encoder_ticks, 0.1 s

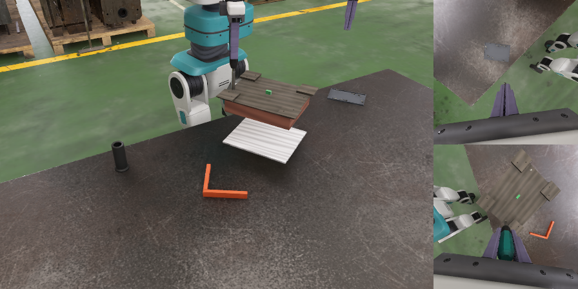R joints 118 56 -102 116 -71 94 5, 391 -244 319, 0 0 -100, 80 -60 0, 27. L joints 69 73 -55 110 -91 106 -15, 399 390 262, -1 1 -100, -76 -65 0, 2. Torso joints 402. Base. Camera 1230 -1032 802, -61 52 -59, 65 76 0
3389,2690,889,3365,1236,3114,2107,27,2832,2882,1421,3295,1012,3256,1874,2,402,0,0,2048

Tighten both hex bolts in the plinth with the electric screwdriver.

3390,2690,891,3363,1239,3117,2105,17,2832,2882,1421,3295,1012,3256,1874,0,402,0,0,2048
